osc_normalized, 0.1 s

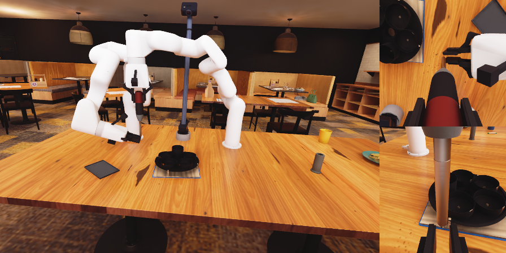R 380 -200 132, -29 90 -34, 95 30 0, 14. L 374 -176 337, -4 1 -100, 20 -98 -2, 37. Camera 1243 126 488, -95 -6 -30, -8 100 4

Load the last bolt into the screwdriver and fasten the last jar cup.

[0.017, -0.037, 0.003, 0.000, 0.000, 0.000, 0.69, 0.001, 0.032, 0.001, 0.000, 0.000, 0.000, 1.00]
